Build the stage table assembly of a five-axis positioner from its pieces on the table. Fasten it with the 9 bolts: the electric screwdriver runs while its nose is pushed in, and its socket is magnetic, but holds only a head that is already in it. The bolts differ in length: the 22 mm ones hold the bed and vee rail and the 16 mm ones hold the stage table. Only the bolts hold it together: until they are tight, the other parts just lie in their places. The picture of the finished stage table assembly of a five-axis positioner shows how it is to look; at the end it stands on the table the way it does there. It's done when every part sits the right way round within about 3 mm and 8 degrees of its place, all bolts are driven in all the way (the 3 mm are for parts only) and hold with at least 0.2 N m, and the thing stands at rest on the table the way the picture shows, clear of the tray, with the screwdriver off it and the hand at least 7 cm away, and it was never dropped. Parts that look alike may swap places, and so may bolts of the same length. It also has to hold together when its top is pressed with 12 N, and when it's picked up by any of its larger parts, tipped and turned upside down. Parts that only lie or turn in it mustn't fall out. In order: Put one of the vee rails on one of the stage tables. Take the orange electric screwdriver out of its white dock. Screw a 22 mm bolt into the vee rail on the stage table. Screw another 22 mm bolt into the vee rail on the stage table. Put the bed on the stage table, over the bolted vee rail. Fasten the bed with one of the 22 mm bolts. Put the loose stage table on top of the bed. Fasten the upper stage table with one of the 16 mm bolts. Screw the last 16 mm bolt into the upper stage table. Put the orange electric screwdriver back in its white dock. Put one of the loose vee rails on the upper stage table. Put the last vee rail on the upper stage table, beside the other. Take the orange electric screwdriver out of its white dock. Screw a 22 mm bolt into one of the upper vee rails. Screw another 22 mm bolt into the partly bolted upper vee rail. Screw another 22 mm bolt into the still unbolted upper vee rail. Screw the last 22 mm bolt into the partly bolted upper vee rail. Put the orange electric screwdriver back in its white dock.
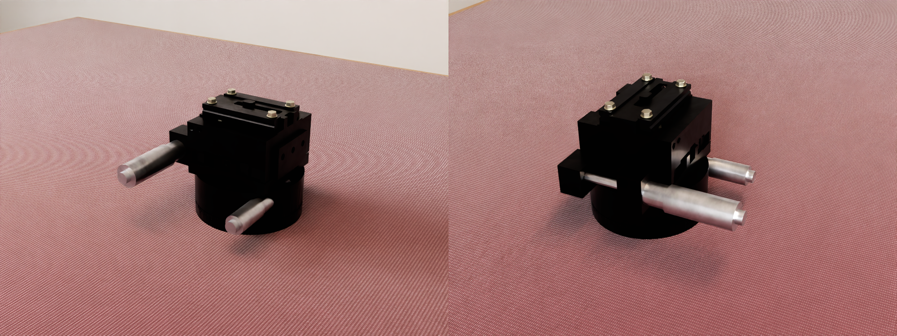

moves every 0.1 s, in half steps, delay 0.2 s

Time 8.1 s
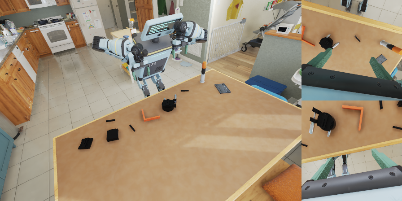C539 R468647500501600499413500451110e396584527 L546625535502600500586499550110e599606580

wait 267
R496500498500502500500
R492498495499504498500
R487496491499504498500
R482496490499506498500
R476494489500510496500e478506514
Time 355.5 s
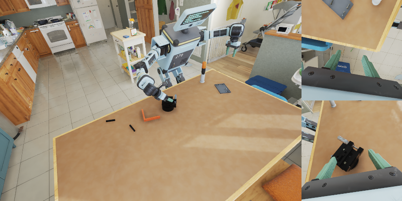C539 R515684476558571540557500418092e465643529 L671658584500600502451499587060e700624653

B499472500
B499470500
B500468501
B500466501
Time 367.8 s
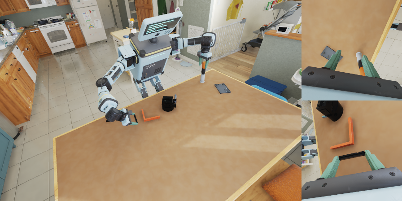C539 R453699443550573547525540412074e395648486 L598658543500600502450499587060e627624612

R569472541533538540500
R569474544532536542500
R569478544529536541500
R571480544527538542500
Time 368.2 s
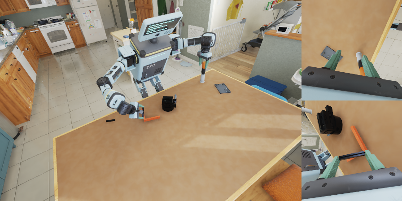C539 R468692452542573553485563424074e399645484 L598658543500600502450499587060e627624612

R573480543528538544500e545488481
R570480543526538545500
R567484545525538546500
R566488543524536544500
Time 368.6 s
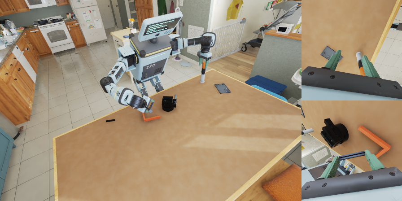C539 R483688462534574558445566449074e407643480 L598658543500600502450499587060e627624611

R566490543522536545500
R565492542520538546500e559484488
R562498541519538547500
R555506534516536547500
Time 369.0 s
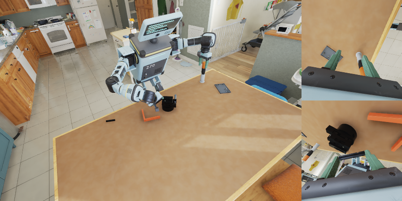C539 R498685471525573563414547480074e419642476 L598658543500600502450499587060e627625611

R548514531516534547500
R535514521512528537500
R519518511508520528500
R508512505505512516500
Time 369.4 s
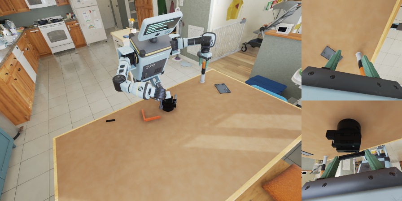C539 R511686479517572567401514510074e432640475 L598658543500600502450498587060e627624612

R501506502502504506500
hold
hold
hold
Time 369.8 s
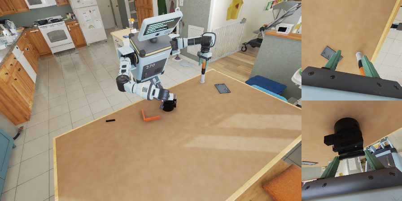C539 R513689481513571569402499520074e437640475 L598658543500600502450499587060e627624612

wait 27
R500502500
R504510502
R506520506502500499500
R504522507
R502516503
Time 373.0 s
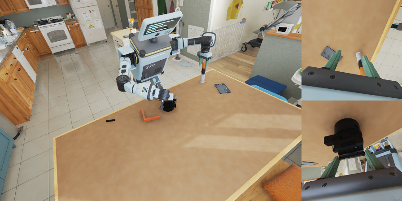C539 R514689481513571569402499520074e437641475 L598658543500600502450499587060e627624612

R500512504
R500510504
R500508504
R500510504
